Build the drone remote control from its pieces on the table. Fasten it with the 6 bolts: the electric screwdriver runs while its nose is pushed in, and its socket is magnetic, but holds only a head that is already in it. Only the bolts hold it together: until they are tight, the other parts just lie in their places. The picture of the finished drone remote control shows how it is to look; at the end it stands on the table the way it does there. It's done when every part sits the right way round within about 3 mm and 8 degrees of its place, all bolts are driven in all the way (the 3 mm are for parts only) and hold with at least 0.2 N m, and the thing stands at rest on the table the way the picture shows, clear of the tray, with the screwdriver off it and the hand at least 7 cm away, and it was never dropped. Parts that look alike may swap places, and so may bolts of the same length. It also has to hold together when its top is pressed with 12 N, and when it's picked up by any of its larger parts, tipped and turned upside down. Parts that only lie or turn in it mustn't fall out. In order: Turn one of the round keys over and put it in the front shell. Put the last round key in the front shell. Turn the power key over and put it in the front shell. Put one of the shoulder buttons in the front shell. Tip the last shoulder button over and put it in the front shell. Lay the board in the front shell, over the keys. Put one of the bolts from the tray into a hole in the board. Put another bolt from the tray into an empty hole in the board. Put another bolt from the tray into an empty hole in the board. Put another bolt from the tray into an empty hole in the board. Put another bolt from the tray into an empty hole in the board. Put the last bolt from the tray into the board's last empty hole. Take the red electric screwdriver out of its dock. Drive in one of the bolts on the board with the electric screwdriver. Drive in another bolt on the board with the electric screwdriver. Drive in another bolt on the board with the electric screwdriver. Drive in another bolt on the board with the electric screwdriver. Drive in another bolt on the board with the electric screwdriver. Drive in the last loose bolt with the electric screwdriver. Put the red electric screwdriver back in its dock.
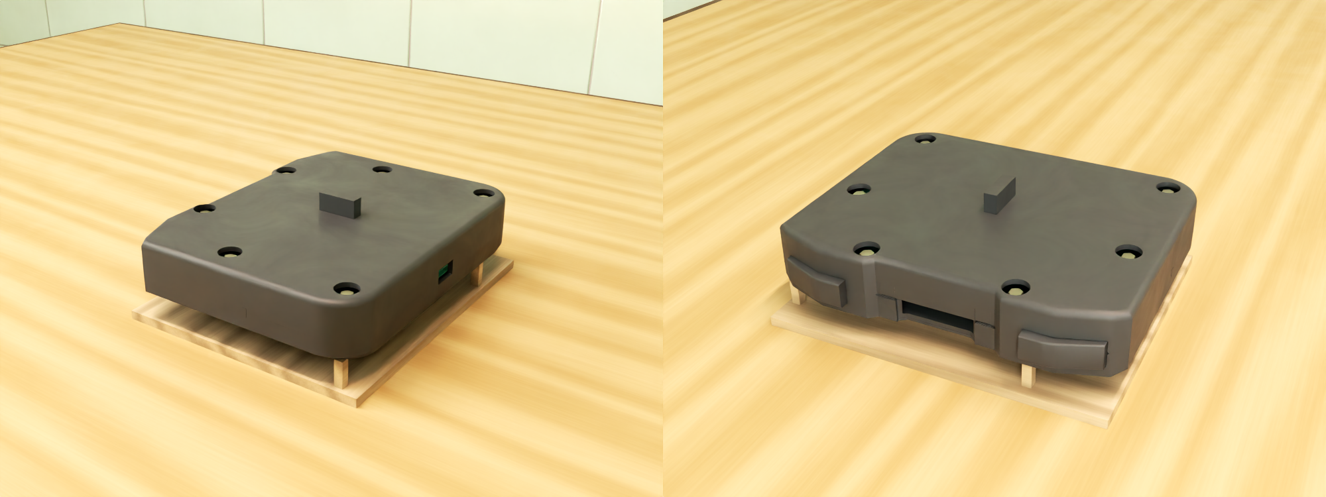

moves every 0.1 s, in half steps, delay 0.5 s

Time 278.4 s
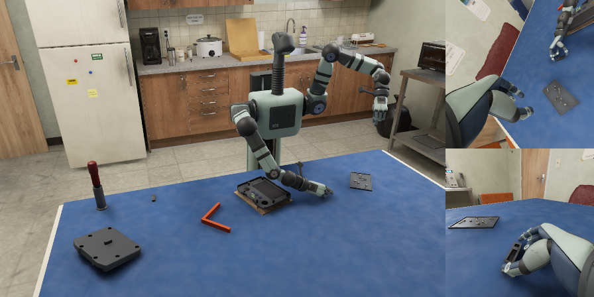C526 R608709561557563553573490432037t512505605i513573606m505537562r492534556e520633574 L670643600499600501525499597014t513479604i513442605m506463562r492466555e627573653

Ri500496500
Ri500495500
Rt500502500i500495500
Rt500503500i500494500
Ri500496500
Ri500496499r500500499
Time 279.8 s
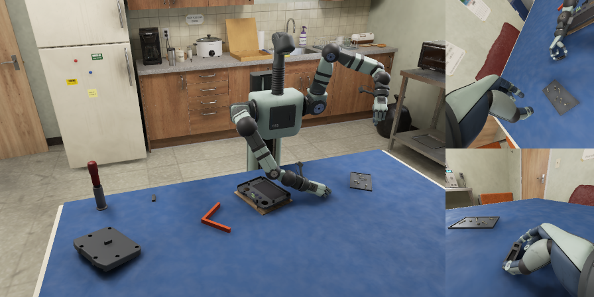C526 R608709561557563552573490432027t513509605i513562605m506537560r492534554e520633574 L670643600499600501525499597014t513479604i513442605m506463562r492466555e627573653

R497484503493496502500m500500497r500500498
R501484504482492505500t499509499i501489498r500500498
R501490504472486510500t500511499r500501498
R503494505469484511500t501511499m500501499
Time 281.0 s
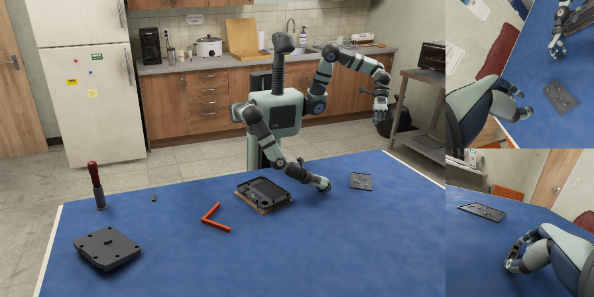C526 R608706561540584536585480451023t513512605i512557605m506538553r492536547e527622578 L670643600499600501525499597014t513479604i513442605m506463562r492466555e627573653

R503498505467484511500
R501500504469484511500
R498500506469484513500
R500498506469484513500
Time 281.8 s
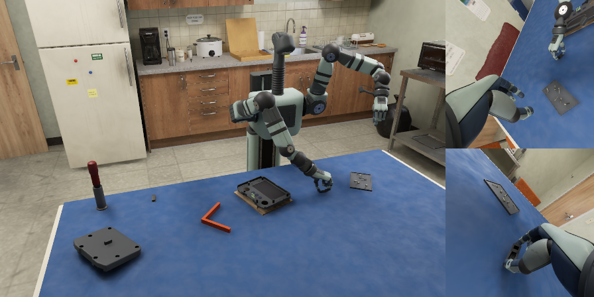C526 R609706562519598498597481484023t513512605i512557605m506538553r492536547e540610586 L670643600499600501525499597014t513479604i513442605m506463562r492466555e627573653

R498502506469486511500e496496501
R498504506476488509500
R499504504486494506500
R499504504
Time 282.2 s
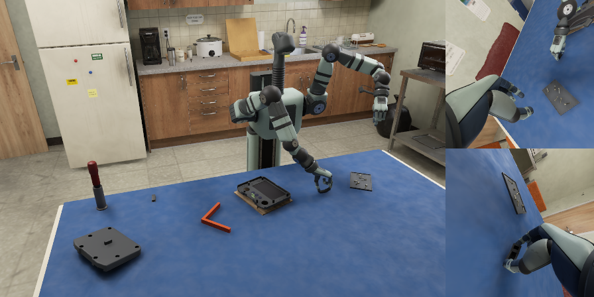C526 R609707562512596475599488500023t513512605i512557605m506538553r492536547e547605592 L670643600499600501525499597014t513479604i513442605m506463562r492466555e627573653

Rt502511498
hold
hold
Rt500510499
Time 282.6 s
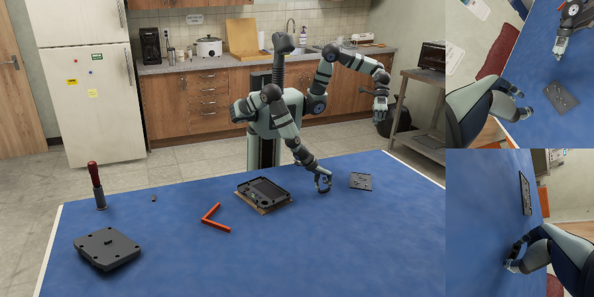C526 R609707562508590458599496511023t513512605i512557605m506538553r492536547e548604593 L670643600499600501525499597014t513479604i513442605m506463562r492466555e627573653

hold
hold
R500502500t500511498
R500506500500498500500
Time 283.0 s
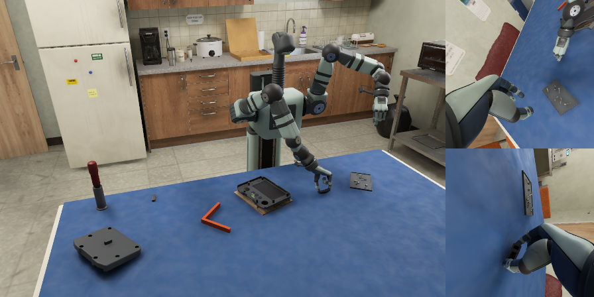C526 R609708562507590457599497512023t515512604i512558605m506538553r492536547e549604594 L670643600499600501525499597014t513479604i513442605m506463562r492466555e627573653

R497510501
R497510501t500510499
R497496501
Rt501510499i502490498
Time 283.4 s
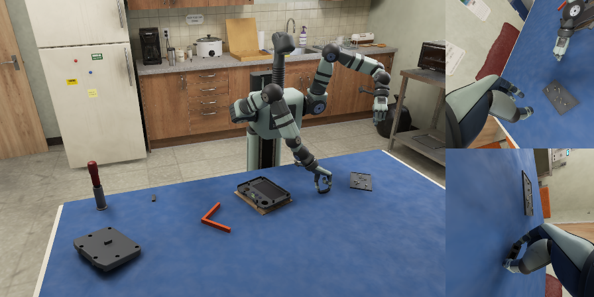C526 R609708562507590457599497512023t514512605i512557605m506538553r492536547e549604594 L670643600499600501525499597014t513479604i513442605m506463562r492466555e627573653

R498498499t500510499
hold
hold
hold
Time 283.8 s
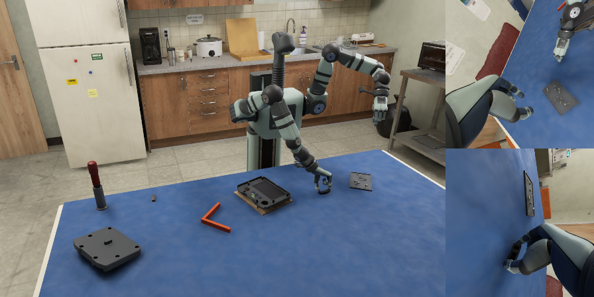C526 R609709562508590457599498512023t513512604i512557605m506538553r492536547e549605593 L670643600499600501525500597014t513479604i513442605m506463562r492466555e627573653

hold
hold
Ri501491498
Rt500505500i500499500m500500502r500499502
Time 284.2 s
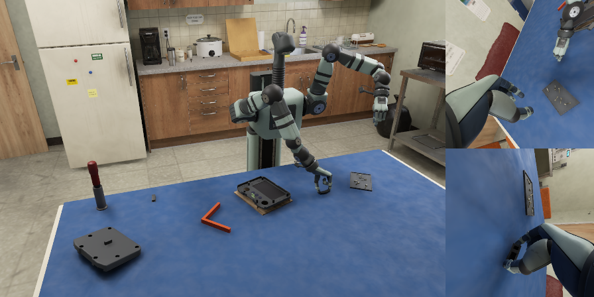C526 R609709562508590457599498512023t513511604i513557605m506538553r492536547e549605594 L670643600499600501525499597014t513479604i513442605m506463562r492466555e627573653

Rt500497500i500511501m500500505r500498505
Rt500492500i500518500m500498507r500498507
Rt500491500i500518500m500499507r500499507
Ri500511499r500500504
Rt500497500
Rm500500501
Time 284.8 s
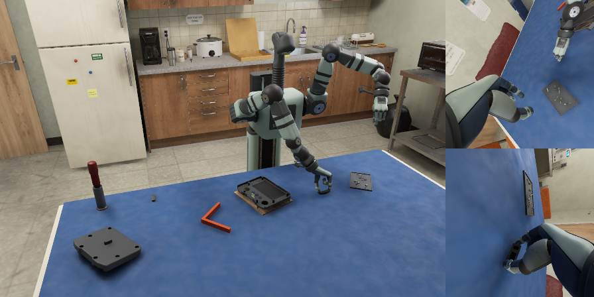C526 R609709562508590457599497512024t513511605i513558605m506538554r492535548e549605594 L670643600499600501525499597014t513479604i513442605m506463562r492466555e627573653

R497496501
R497482501i500499500
R497468501
R497458501
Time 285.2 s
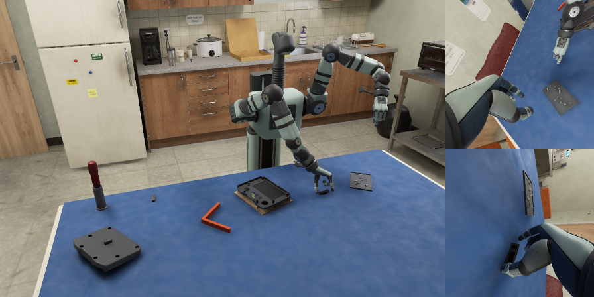C526 R609709562508590457599497512040t513503605i513576605m506536561r492534555e549605594 L670643600499600501525499597014t513479604i513442605m506463562r492466555e627573653

R499454502
R499460502
R497470501
R498484499
hold
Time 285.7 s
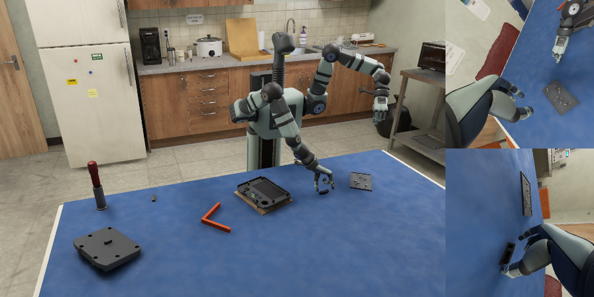C526 R609705562508590457599497512041t513503605i513576605m506536562r492534555e548602595 L670643600499600501525499597014t513479604i513442605m506463562r492466555e627573653

hold
hold
hold
hold
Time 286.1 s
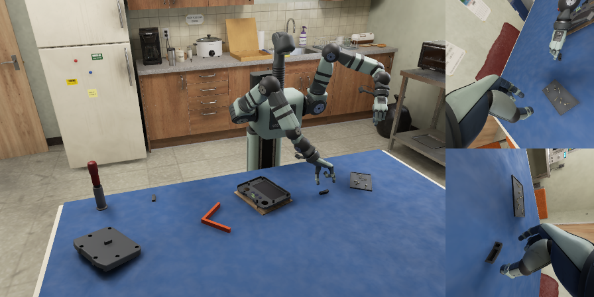C526 R609697562508590457599498512041t513503605i513575605m506536562r492534555e546596599 L670643600499600501525499597014t513479604i513442605m506463562r492466555e627573653

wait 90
R497498501502504501500t500502500i500496500
R498496499506514502500t500506500i500492500
R499496497509522505500t500509500i500489500
R499498497513528506500t500511500i500488500
R499498497513532504500t500510500i500489500e501502498
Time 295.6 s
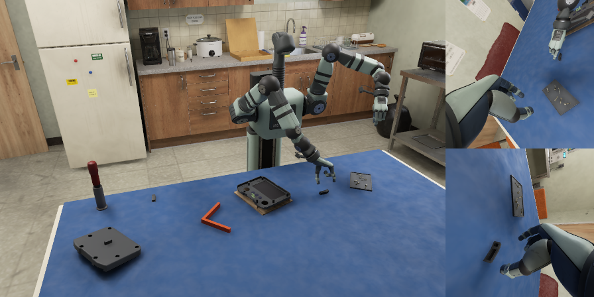C526 R609696562508590457599497512041t513503605i513575605m506536562r492534555e546596599 L670643600499600501525499597014t513479604i513442605m506463562r492466555e627573653

R499496496515532505500t500509500i500496500e492504491
R496496492515532505500t500504500i500498500
R496498494516532503500t500502499i500495499
R497498495516532503500t500506498i501489498m500500498r500500498
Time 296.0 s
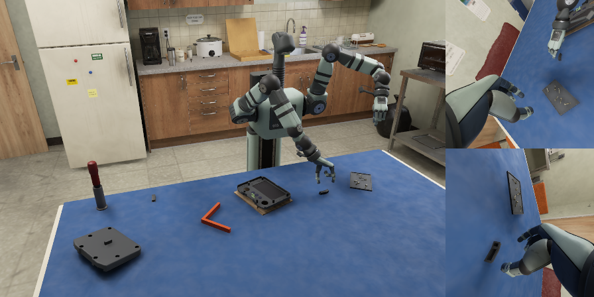C526 R609696562502592460600499503032t513507605i513568605m506536562r492534555e547595600 L670643600499600501525499597014t513479604i513442605m506463562r492466555e627573653

R498498493516532503500t500509498i501487497m500500497
R497498495516530501500t501509498r500500497
R497498495515530499500t501507499m500500497
R496498492515532499500t500496502i499510503m500500502r500500502
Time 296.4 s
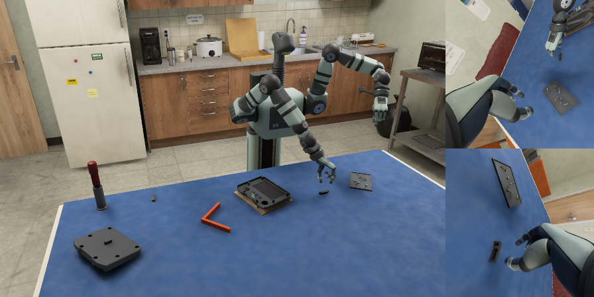C526 R608696561490595472598504479018t513518605i513560605m506536562r492534555e547595600 L670643600499600501525499597014t513479604i513442605m506463562r492466555e627573653

R496498492515532499500t499494502m500500502
R496498492516532497500
R494500494516532495500m500500502
R494500494516532495500
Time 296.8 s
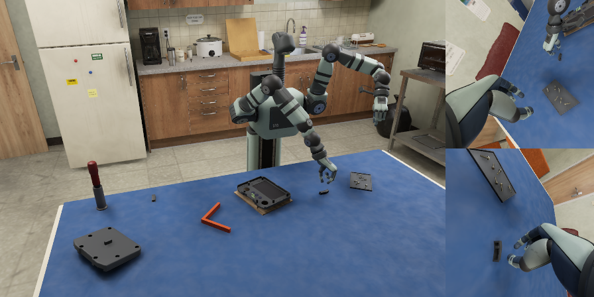C526 R608696560483598488590510457004t513525603i514548603m506536559r492534553e549596600 L671643600499600501525499597014t513479604i513442605m506463562r492466555e627573653

R494500492514532494500
R494502492512526495500
R494504494509520497500
R495506496505512497500
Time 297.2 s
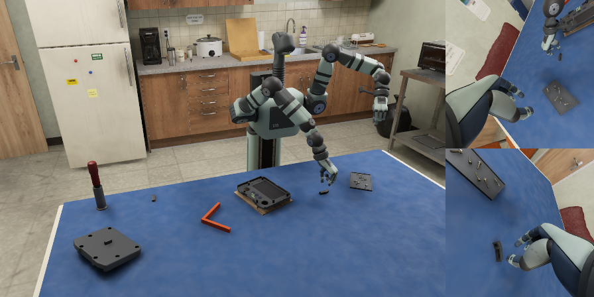C526 R608696558484599504577515438012t513522604i513557605m506536561r492534555e549598599 L671643600499600501525499597014t513479604i513442605m506463562r492466555e627573653

hold
hold
hold
hold
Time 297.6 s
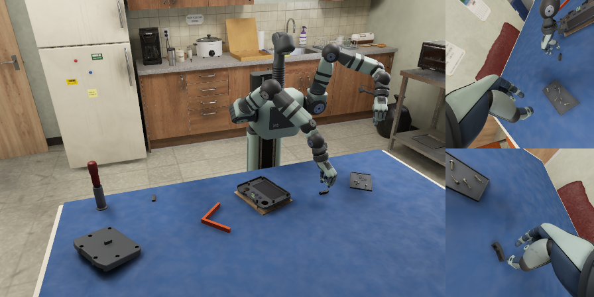C526 R607696557490598518561520423013t513521604i513557606m506536562r492534555e547600596 L670643600499600501525499597014t513479604i513442605m506463562r492466555e627573653

hold
R497498501
hold
hold
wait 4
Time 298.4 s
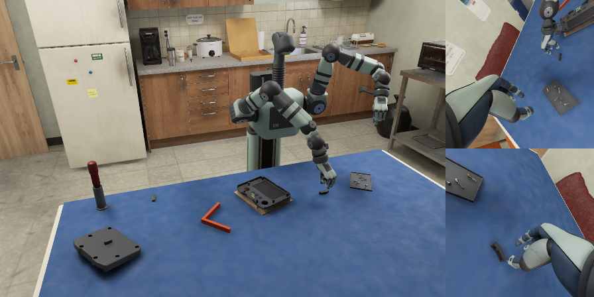C526 R607697556492598521557521421013t512521604i513557606m506536562r492534555e547601595 L670643600499600501525499597014t513479604i513442605m506463562r492466555e627573653

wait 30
R501506504501500498500
R508514509
R510522514
R512526514503500499500
R509524511
R503520509
R500516506
R498516506
R496516505
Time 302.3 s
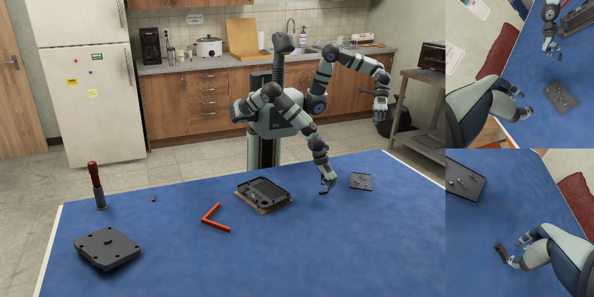C526 R608700558493597521557521421013t512521604i513558606m506536562r492534555e548603595 L670643600499600501525499597014t513479604i513442605m506463562r492466555e627573653

R496514505
R497508501
R497502501
hold
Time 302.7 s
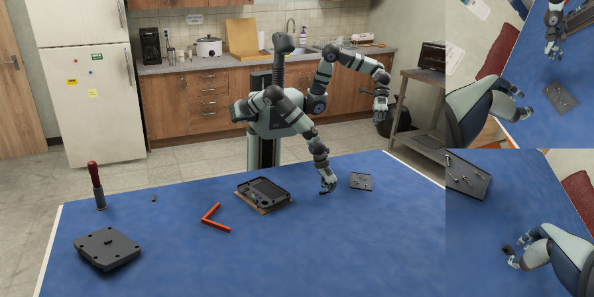C526 R610705559493597522558522421013t512521604i513558606m506536562r492534555e550606593 L670643600499600501525499597014t513479604i513442605m506463562r492466555e627573653

hold
hold
hold
hold
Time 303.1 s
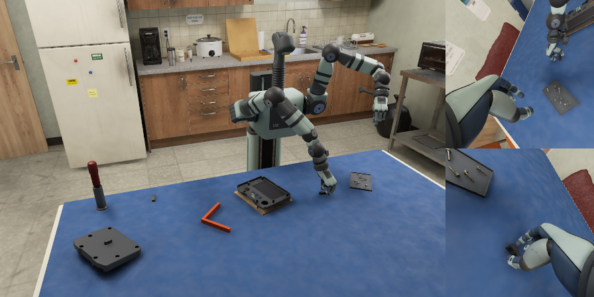C526 R610708560493597522558522421013t512521604i513558606m506536562r492534555e551608593 L670643600499600501525499597014t513479604i513442605m506463562r492466555e627573653

Rt500503500i500496500
Rt500505500i500494500
hold
Rt500504500i500494500
Rt500504500i501494500
Rt500504500i501494500
Rt500504500i501493499
Rt500503499i500495498
R497500501t501507497i501491496m500500498r500500498
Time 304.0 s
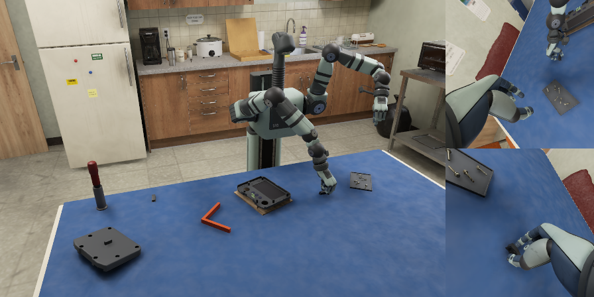C526 R610708560493597522558522421007t513525604i513553606m506536562r492534555e551608593 L670643600499600501525499597014t513479604i513442605m506463562r492466555e627573653

Rt501512496i502489495m500500497
Rr500500497
Rm500500497
Rm500500497r500500498
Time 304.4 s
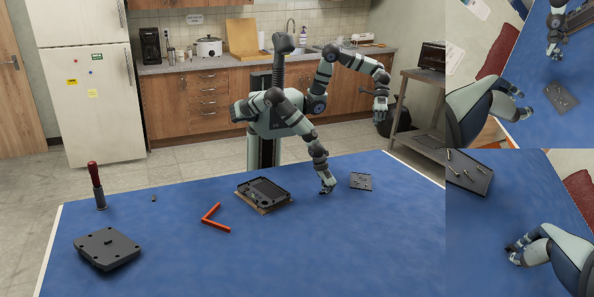C526 R610708560493597522558522421003t513527605i514549606m506536562r492534555e551608593 L670643600499600501525499597014t513479604i513442605m506463562r492466555e627573653

Rr500500498
Rt502511496m500500497r500500498
Rr500500498
Rm500500497r500500498
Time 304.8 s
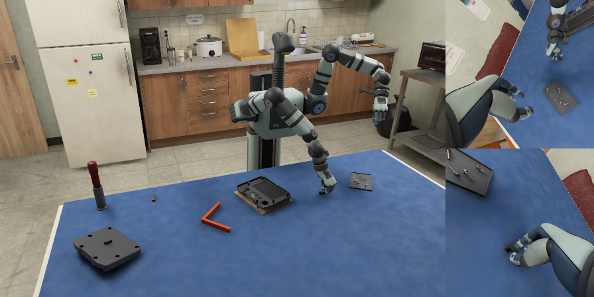C526 R610709560493597522558522421002t512527604i514547605m506536560r492534553e551608593 L670643600499600501525499597014t513479604i513442605m506463562r492466555e627573653

R497496501t502511497r500500498
R497486501m500501498r500501498
R497472501
R497454501
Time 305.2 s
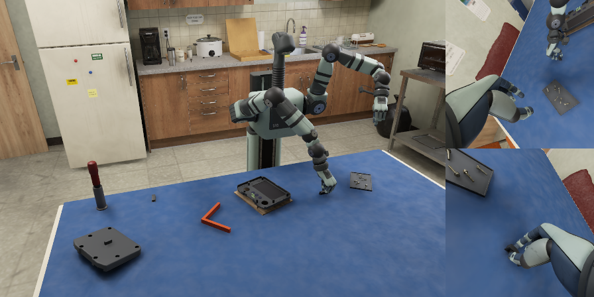C526 R610709560493597522558522421002t512528604i514547605m506536557r492534551e551608593 L670643600499600501525499597014t513479604i513442605m506463562r492466555e627573653

R497442501m500501499r500501499
R497434501
R499430502
R499436502
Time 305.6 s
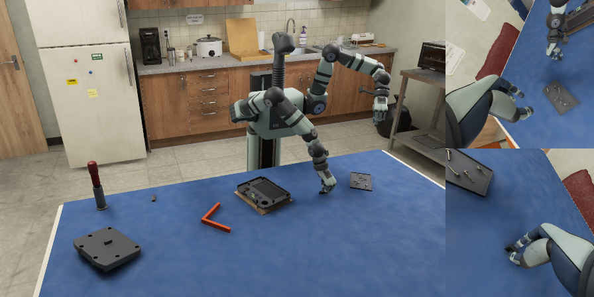C526 R610708560493597522558522421002t513528604i514547605m506537554r492534548e551607593 L671643600499600501525499597014t513479604i513442605m506463562r492466555e627573653

R499448504r500501500
R499464504
R499476502
R499486502
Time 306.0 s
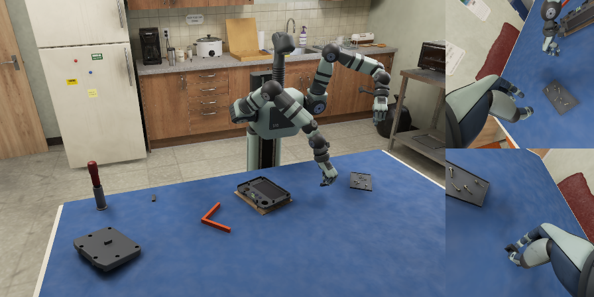C526 R609696560494597522557522421002t513528604i514547605m506538553r492535547e548600597 L670643600499600501525499597014t513479604i513442605m506463562r492466555e627573653

R497494501
hold
hold
hold
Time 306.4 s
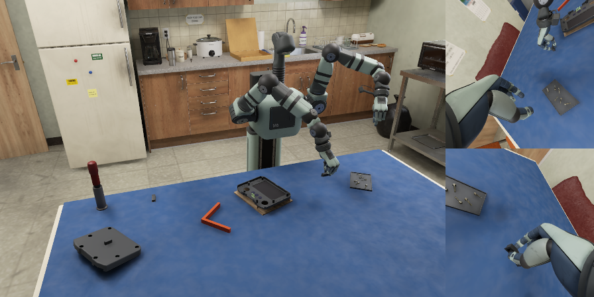C526 R610684560494597522557522421002t513528604i514547605m506538553r492536547e545594600 L670643600499600501525499597014t513479604i513442605m506463562r492466555e627573653

hold
hold
hold
hold
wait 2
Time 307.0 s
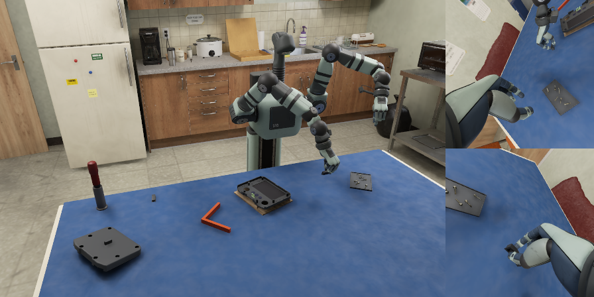C526 R610683560493597522558522421002t513528604i514547605m506538553r492537547e545593601 L670643600499600501525499597014t513479604i513442605m506463562r492466555e627573653

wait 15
R497498501500502500500
R485498501498510499500
R466498500496520499500
R454496500496530499500
R445496501496536501500i502490497
R442498503496536501500t502512496e479486506
R442498503496536501500
R442498503496538501500i501489496
R443496501495538503500t502510497
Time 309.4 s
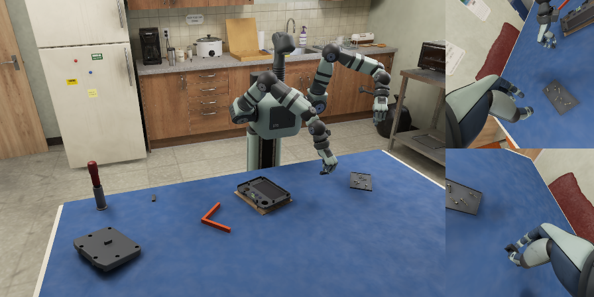C526 R607683560495598521551521417002t513528604i514547605m506538553r492537547e543592602 L671643600499600501525499597014t513479604i513442605m506463562r492466555e627573653

R441498502497538503500
R441500502497536501500
R441502502495536503500
R439500500495538503500
